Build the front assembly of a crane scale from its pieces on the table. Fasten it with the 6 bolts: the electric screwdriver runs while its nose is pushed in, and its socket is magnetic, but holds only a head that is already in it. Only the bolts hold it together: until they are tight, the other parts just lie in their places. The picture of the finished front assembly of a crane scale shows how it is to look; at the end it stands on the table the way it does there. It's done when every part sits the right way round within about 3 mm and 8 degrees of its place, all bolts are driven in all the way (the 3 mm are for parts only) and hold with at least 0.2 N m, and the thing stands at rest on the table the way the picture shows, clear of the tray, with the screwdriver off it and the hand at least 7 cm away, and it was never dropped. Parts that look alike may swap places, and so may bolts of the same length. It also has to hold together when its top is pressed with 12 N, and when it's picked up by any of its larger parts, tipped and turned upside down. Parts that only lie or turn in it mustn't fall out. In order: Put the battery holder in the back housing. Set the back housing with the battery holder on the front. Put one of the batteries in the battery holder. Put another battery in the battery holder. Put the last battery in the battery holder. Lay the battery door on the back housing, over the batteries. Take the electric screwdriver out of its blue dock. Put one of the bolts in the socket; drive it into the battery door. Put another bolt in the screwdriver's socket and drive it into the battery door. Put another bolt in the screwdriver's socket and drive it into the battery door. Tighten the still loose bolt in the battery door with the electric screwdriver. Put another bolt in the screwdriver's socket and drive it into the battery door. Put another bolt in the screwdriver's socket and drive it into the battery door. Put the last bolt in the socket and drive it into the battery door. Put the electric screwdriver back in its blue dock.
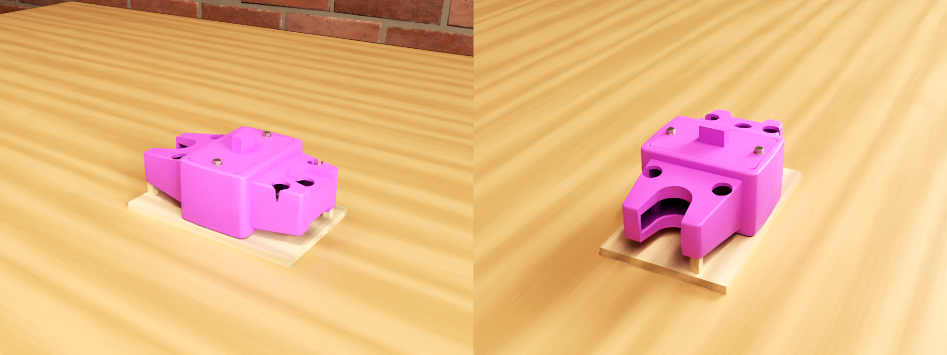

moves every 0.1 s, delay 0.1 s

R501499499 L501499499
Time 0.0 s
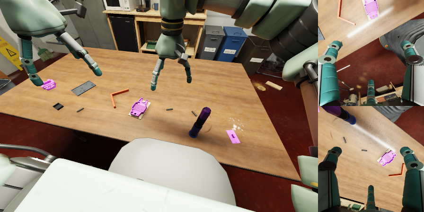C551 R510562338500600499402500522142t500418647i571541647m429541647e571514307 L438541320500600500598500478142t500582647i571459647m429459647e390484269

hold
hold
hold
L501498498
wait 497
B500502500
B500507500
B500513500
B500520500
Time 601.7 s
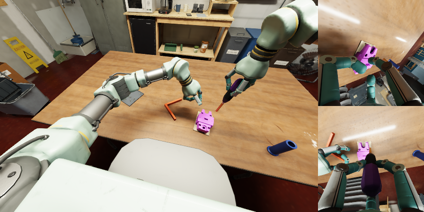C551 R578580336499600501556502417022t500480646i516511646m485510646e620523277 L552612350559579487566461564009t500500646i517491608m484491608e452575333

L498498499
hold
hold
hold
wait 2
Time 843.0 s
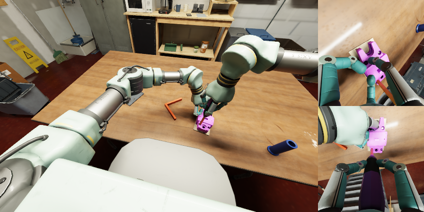C551 R557593321499600500555501417022t500482645i518511646m484509645e618531287 L568624340547585476582448476010t500500647i517490608m483491608e474564334

hold
R499498498
R498495496
R497495490
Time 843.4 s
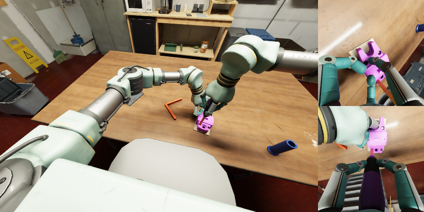C551 R556593321499600500555501417022t500482645i518511646m484509645e618531287 L568624340547585476582448476010t500500647i517490608m483491608e474564334

R495495485m506497498
R493498481
R493500480
R494507484
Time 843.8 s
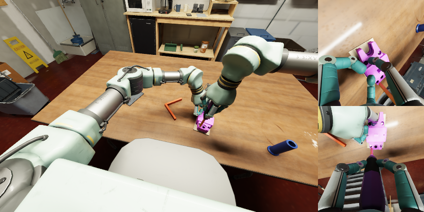C551 R555592316499600500555501417022t500482645i518511646m483509646e619531286 L568624340547585476582448476010t500500647i517490608m483491608e473564333

R495515489
R497522495m506498497
R499525498
R501522499
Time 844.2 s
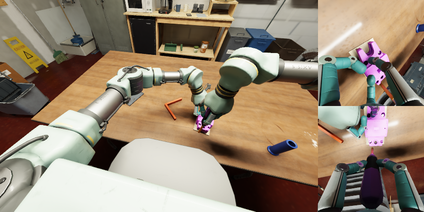C551 R549599312499600500556501417023t500482646i519511646m483508646e615536287 L564625340547585477582448477010t500500647i517490608m483491608e469565333

R500517499
R500511499
R500510500
R500508500
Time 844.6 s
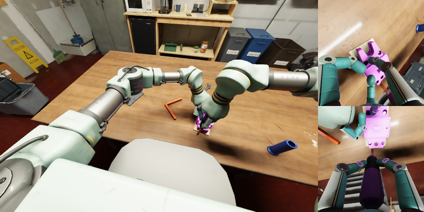C551 R550605312499600501556501417022t500482645i519511646m484509645e616540287 L564625340547585477582448477010t500500647i517490608m483491608e469565333

hold
hold
R500503499
Rt500503499m505499498
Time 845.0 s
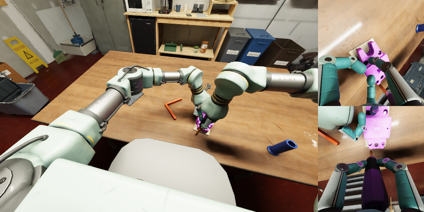C551 R554605313499600500555501417023t500483645i520511646m484508645e620540288 L568624340547585476582448476010t500500647i517490608m483491608e474564334

Ri491496497m506499498
Ri491495497 Lt500499499
R499501499i492496497
Rt500503499m505497498
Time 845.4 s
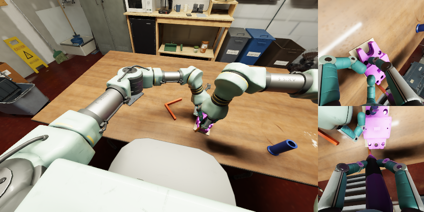C551 R554605312499600500555501417022t500483645i519511646m484509645e620540288 L568624340547585476582448476010t500500647i517490608m483491608e474564334

hold
hold
Ri493495498
Rm506497498
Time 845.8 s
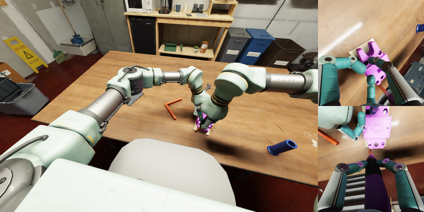C551 R550607312499600500556501417022t500483645i518511646m484509645e616541288 L564625340547585477582448477010t500501646i517490608m483491608e470566333

Ri493496498
Lt500498500
hold
Ri494496498
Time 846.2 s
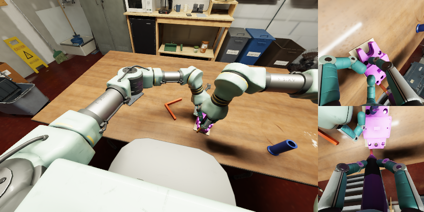C551 R550607312499600500556501417022t500483645i518511646m483508645e616541288 L564625340547585477582448477010t500500646i517490608m483491608e470565333

Rm506499498
hold
Rt500505498
hold
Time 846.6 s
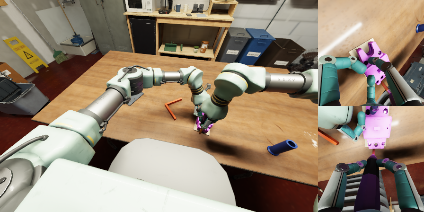C551 R554606312499600500555501417022t500482646i519511646m484508646e619540288 L568624340547585476582448476010t500500647i517490608m483491608e474564334

hold
Ri493496497
Rt500504499m506497498
hold
